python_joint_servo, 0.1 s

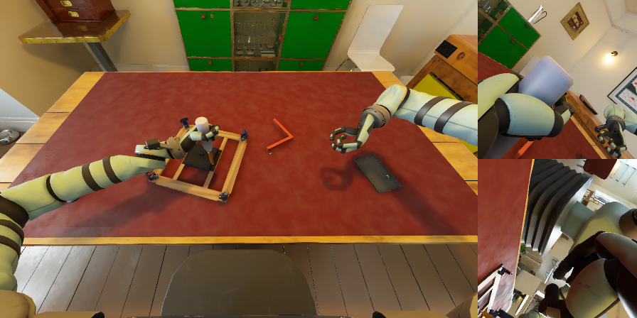R joints 77 74 -83 72 -58 123 -55, 472 -271 171, 13 91 -40, -99 13 -3, 2, tips 14 29 91, 15 50 92, 5 37 62. L joints 46 61 -54 115 26 17 117, 461 46 209, -24 -97 6, -97 24 -6, 0, tips 31 -55 85, 16 -29 61, 5 -28 60. Torso joints 194. Base. Head 0 46. Camera 169 0 540, 55 0 -84, 0 -100 0
right.servo_j([1.350, 1.297, -1.457, 1.264, -1.020, 2.145, -0.960])
right.gripper.move(0.002)
right.move_thumb(0.014, 0.029, 0.091)
right.move_index(0.015, 0.050, 0.092)
right.move_middle(0.005, 0.037, 0.062)
left.servo_j([0.798, 1.071, -0.949, 2.004, 0.458, 0.289, 2.042])
left.gripper.move(0.000)
left.move_thumb(0.031, -0.055, 0.085)
left.move_index(0.016, -0.029, 0.061)
left.move_middle(0.005, -0.028, 0.060)
torso.move(0.194)
base.move(0.000, 0.000, 0.000)
head.move(-0.002, 0.802)

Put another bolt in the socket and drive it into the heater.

right.servo_j([1.349, 1.299, -1.456, 1.267, -1.019, 2.144, -0.961])
right.move_thumb(0.015, 0.030, 0.091)
right.move_index(0.015, 0.049, 0.092)
left.servo_j([0.787, 1.059, -0.958, 1.986, 0.443, 0.303, 2.025])
left.move_thumb(0.029, -0.060, 0.082)
left.move_index(0.018, -0.037, 0.045)
left.move_middle(0.004, -0.038, 0.048)
head.move(-0.004, 0.802)
